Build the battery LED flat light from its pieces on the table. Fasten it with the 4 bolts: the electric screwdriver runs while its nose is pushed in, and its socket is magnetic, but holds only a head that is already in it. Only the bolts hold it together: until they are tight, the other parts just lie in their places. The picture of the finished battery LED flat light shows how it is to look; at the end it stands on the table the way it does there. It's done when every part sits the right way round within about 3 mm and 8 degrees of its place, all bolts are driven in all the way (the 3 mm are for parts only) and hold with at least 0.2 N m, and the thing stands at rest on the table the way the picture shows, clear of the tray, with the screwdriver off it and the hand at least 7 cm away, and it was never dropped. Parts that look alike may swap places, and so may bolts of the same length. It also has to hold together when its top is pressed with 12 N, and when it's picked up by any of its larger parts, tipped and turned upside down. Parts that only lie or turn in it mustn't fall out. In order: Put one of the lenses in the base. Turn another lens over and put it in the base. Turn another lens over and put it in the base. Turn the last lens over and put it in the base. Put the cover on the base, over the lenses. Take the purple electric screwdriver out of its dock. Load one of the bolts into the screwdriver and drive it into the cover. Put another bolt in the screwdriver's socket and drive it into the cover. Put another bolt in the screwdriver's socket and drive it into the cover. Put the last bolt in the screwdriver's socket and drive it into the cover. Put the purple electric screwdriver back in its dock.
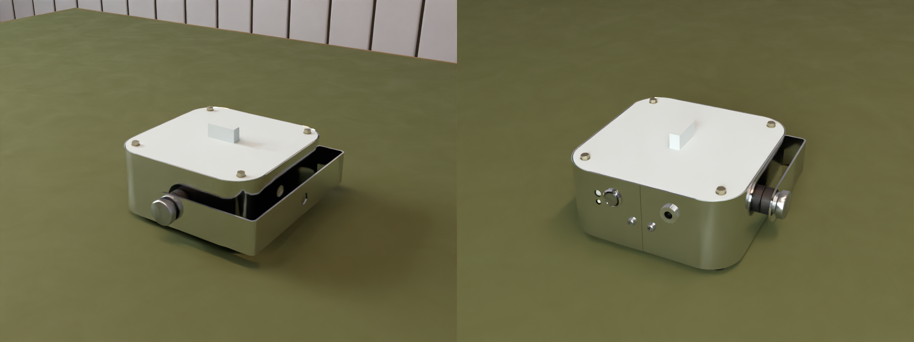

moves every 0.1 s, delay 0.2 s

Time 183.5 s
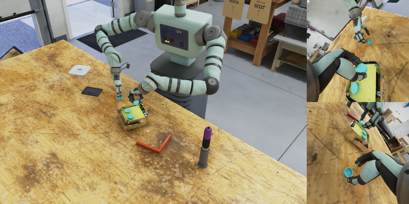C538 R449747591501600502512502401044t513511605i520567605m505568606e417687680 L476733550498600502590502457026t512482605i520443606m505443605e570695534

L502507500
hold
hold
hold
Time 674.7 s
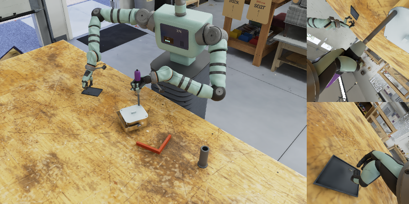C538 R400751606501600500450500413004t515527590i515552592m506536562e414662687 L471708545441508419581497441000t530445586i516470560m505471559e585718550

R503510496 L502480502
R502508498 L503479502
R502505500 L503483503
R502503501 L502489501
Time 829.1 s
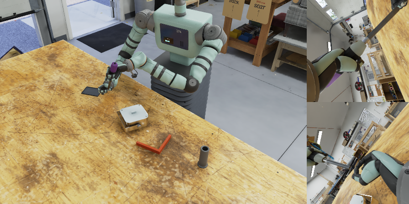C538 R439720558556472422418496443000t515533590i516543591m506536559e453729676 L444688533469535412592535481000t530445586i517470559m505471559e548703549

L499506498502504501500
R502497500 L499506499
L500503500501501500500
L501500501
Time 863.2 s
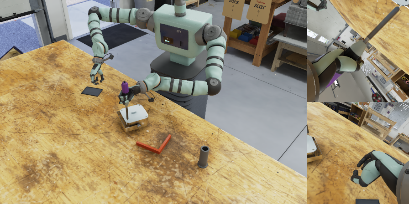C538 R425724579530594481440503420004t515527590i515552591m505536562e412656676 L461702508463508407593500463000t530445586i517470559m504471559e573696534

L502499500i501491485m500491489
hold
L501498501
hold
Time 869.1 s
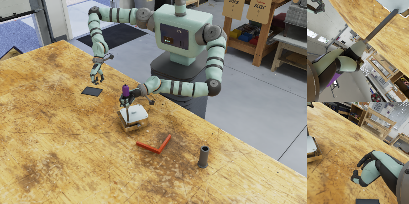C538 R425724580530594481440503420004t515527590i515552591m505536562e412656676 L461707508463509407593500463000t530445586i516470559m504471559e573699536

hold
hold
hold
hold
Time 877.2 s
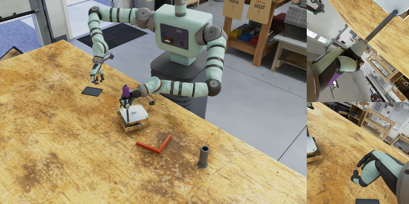C538 R425724580530594481440503420004t515527590i515552591m505536562e412656676 L461708509463509408593500463000t530445585i516470559m505471559e573699536

hold
hold
L501502500t498494496
L500501500
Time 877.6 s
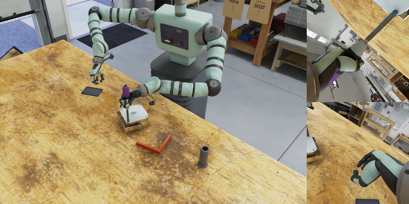C538 R425724580530594481440502420004t515527590i515552591m505536562e412656676 L461708509463509408593500463000t530445586i516470559m505471559e573699536

L501498500
L502494501
L502488501i502491485
L503479501e500488494
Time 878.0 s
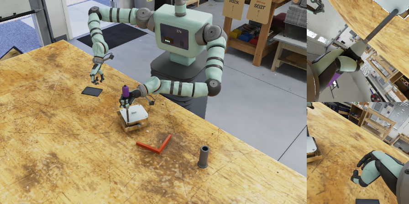C538 R425724580530594481440503420004t515527590i515552591m505536562e412656676 L461708508463509408593500463000t530445586i517470560m505471559e573699536

L510471497
L522471489500498500500m500491489
L531473482500496500500
L535473477500495500500
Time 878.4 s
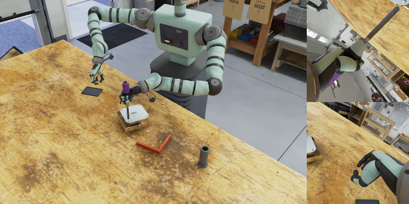C538 R424724579530593481440503420004t515527590i515552591m505536562e412656676 L463700508463508407593500463000t530445586i517470559m505471559e575695533

L538475474501494500500e529479492
L539480474501493500500
L540483475500493500500
L542486476500492500500
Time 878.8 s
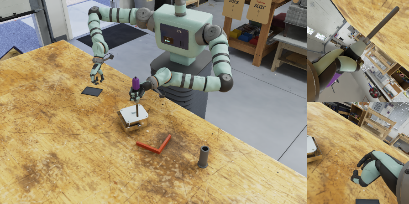C538 R425724579530594481440503420004t515527590i515552591m505536562e412656676 L477690498469508405595500469000t530445586i517470559m505471559e587687529

L543488476501491500500e530485501
L544491475501491500500
L544494474500491499500
L544497473500491499500
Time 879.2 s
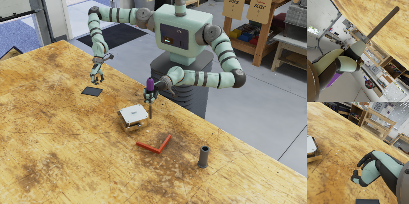C538 R425724579530593481440503420004t515527590i515552591m505536562e412656676 L495684486480508402598500480000t530445586i517470559m505471559e601680529

L545501474501491500500
L546504474501491500500
L546506475500491500500
L544508477500491500500e519495510
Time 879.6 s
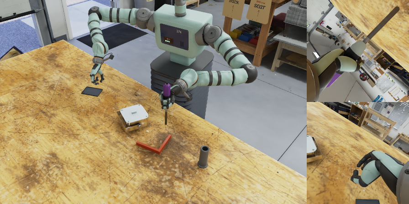C538 R425724579530594481440503420004t515527590i515552591m505536562e412656676 L514683474493508401600500493000t530445586i517470559m505471559e614676532

L543506477500492500500m499491489
L544502478500492499500
L545500478501493499500
L544497476501493500500
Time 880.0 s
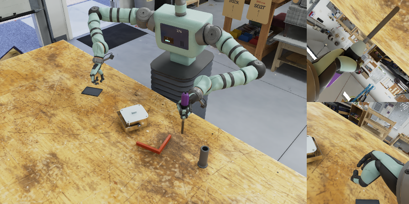C538 R425724579530594481440503420004t515527590i515552591m505536562e412656676 L534687462505508400600500505000t530445586i517470559m505471559e623673536

L539498479500494500500i501491485
L530503485500496500500m500491489
L518509491501497500500
L507511496
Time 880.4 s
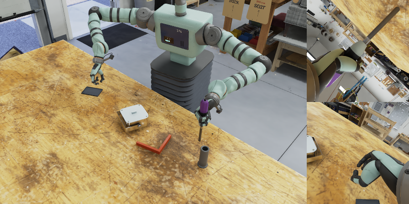C538 R425724579530594481440503420004t515527590i515552591m505536562e412656676 L553687451515508401599499515000t530445586i517470559m504471559e630669540

L501509500
hold
L500499502
hold
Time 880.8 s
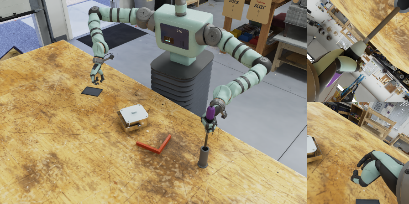C538 R425724579530594481440503420004t515527590i515552591m505536562e412656676 L557692448517509402599499517000t530445586i516470559m504471559e630672541

hold
Lm501491489
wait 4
Li502491484m500491489
hold
hold
L501500503499500501500
L502504504
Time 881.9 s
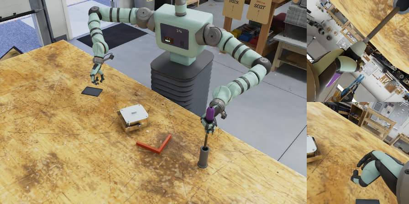C538 R425724579530594481440503420004t515527590i515552591m505536562e412656676 L557693448517509402598499517000t530445586i517470559m505471559e630673541

L503512504499500501500e500513502
L503520503499500501500
L502525502
L501526502
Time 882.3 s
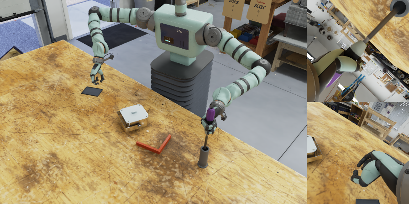C538 R425724579530594481440503420004t515527590i515552591m505536562e412656676 L558696449517507402599500517000t530445586i517470559m505471559e631676542

L501526502
L500523503m499491489
L500517503
L500510502e495509501
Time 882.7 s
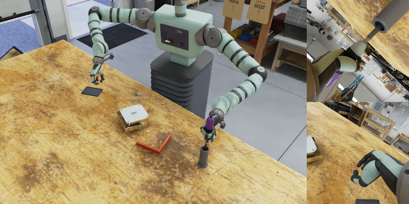C538 R425724579530594481440503420004t515527590i515552591m505536562e412656676 L558708449517507402599501517000t530445586i517470559m505471559e629687544

L500507501
L500507501
L500508501
L501507501
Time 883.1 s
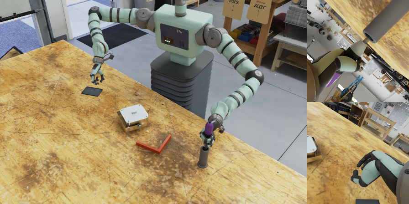C538 R425724579530594481440503420004t515527590i515552591m505536562e412656676 L558715449517507402599501517000t530445586i517470559m504471559e628692546

L500506502i501491484m500491489
L500505502
L500504502
L501502501
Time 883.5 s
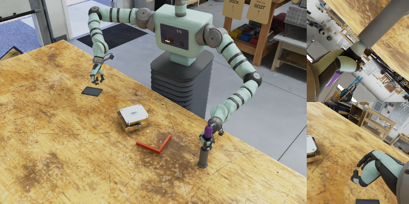C538 R425724579530594481440503420004t515527590i515552591m505536562e412656676 L558719449517507402599501517000t530445586i517470559m504471559e626696547

Lm501491490
hold
hold
hold
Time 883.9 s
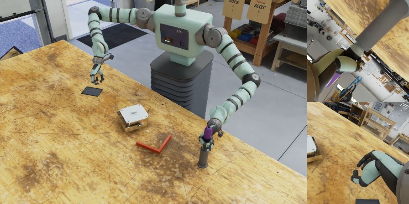C538 R425724579530594481440503420004t515527590i515552591m505536562e412656676 L558720449517507402598501518000t530445586i516470559m505471559e626698547

hold
L501499502t499501501i500498499m500497497
Lt499508507i500501510m500499502
Lt498526517i501489534m499490525
Lt489543519i503461544m499468541
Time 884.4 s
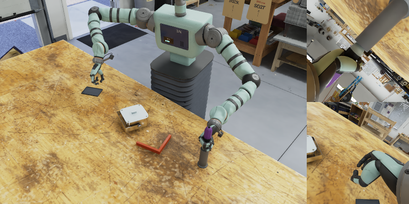C538 R425724579530594481440503420004t515527590i515552591m505536562e412656676 L558721449518507402598501518000t530447587i516470561m505472560e625698547

Lt487548511i503446533m499442539
Lt486540502i500456512
L501499500499500500500t491525497i499476499m499473505
Lt494513497i499490498m500487499
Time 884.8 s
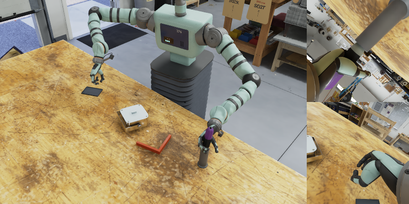C538 R425724579530594481440503420004t515527590i515552591m505536562e412656676 L558721449517507402598501518049t520492607i519428607m504432605e626697547

L501498501i500494498
Lm500495499
L501499504
L500499508t500501500
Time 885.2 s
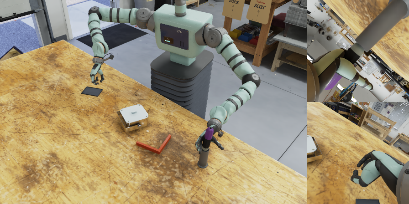C538 R425724579530594481440503420004t515527590i515552591m505536562e412656676 L558720449518507402598501518081t513510604i518413605m504411606e625698547

L497498518e507496503
L494497528i500497499
L493497537
L493498541
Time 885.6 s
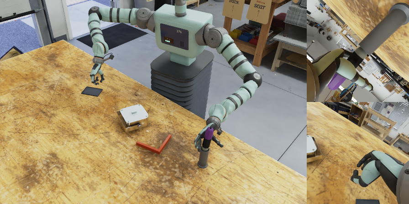C538 R425724579530594481440503420004t515527590i515552591m505536562e412656676 L558720455518506402598501518081t512511603i518414605m504410605e628697549

L493497538
L494497532
L496498523
L497498514
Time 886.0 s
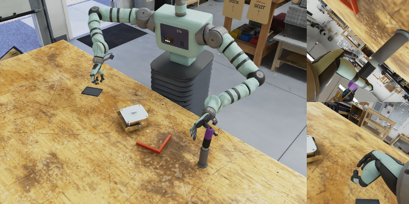C538 R425724580530594481440503420004t515527590i515552591m505536562e412656676 L555720471517507402598501518081t513511603i518412605m504410605e633697554

L499498507
hold
L500499501
hold
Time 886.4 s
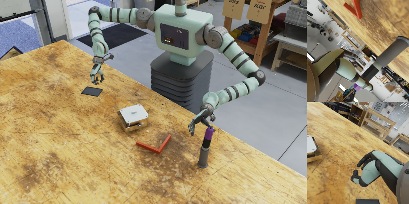C538 R425724579530594481440503420004t515527590i515552591m505536562e412656676 L554720476518507402598501518081t513511603i518412605m504410605e635699556

hold
hold
hold
hold
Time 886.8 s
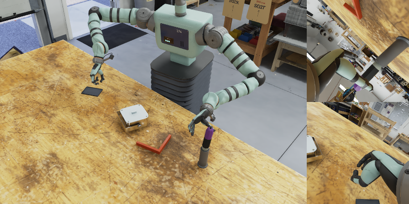C538 R425724579530594481440503420004t515527590i515552591m505536562e412656676 L554720476517507402598501518081t513511603i518412605m504410605e635699556

hold
hold
hold
hold
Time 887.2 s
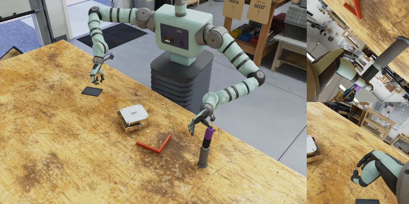C538 R425724579530594481440503420004t515527590i515552591m505536562e412656676 L554720476517507402598501518081t513511603i518412605m504410605e635699556

done
